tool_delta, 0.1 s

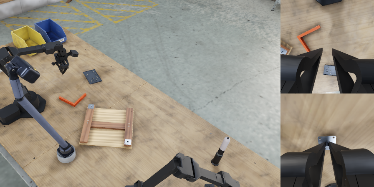R 514 1314 602, -21 98 2, -12 0 -99, 7. L -393 1152 1363, 0 100 1, -56 -1 83, 21. Camera 1339, 7 69 72, 99 -10 0

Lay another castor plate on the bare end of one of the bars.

R496498480500501500493 L500500500500500500499
